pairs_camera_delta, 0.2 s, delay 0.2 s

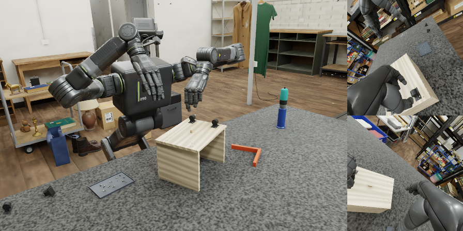R -78 -82 964, 4 93 36, 57 27 -77, 96, tips 15 -12 123, 21 106 124, 4 106 125, -13 107 122, -28 104 102. L 77 -37 1113, 3 92 38, 53 -34 78, 22, tips 15 -21 124, 15 -72 126, 7 -44 74, -10 -40 66, -22 -39 59. Base. Camera 600, -4 -93 -35

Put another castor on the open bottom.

R: position x=+0 y=+0 z=+0 rotation rx=-0.1 ry=+0.0 rz=+0.1 | L: position x=+5 y=-13 z=-1 rotation rx=+0.0 ry=-0.2 rz=-0.1 grip=+1 thumb thumb_x=+0 thumb_y=+0 thumb_z=+0 index index_x=+0 index_y=+0 index_z=+0 middle middle_x=+0 middle_y=+0 middle_z=+0 ring ring_x=+0 ring_y=+0 ring_z=+0 little little_x=+0 little_y=+0 little_z=+0 | base forward=+0 left=+0 turn_left=+0.0
